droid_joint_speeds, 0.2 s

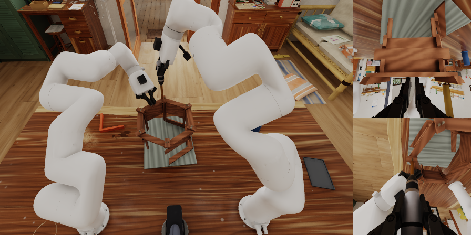R joints -114 -36 116 64 53 95 94, 559 42 368, -5 35 -93, -99 -17 -1, 29. L joints 14 47 -10 64 43 115 40, 533 102 200, -69 -47 -54, 56 -83 1, 10. Camera -84 -3 804, 64 -2 -77, -4 -100 0

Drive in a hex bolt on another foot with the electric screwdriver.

[0.02, 0.01, -0.01, 0.03, -0.01, -0.01, -0.01, 1.00, 0.00, 0.00, 0.00, 0.00, 0.00, 0.00, 0.00, 0.88]
